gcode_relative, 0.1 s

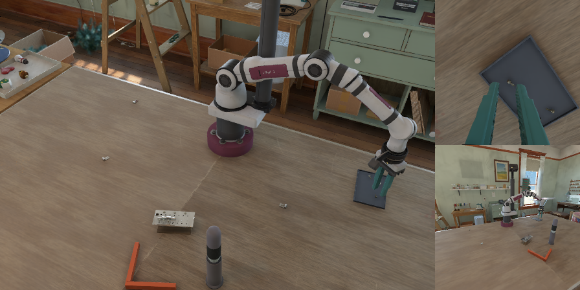R 42 534 807, 0 1 -100, -59 -81 -1, 22. Camera 989 457 1718, -66 -34 -67, -45 89 -1

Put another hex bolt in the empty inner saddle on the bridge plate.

G91 G1 X1.0 Y0.4 Z-0.5 A0.0 B0.1 C7.1 S16.8
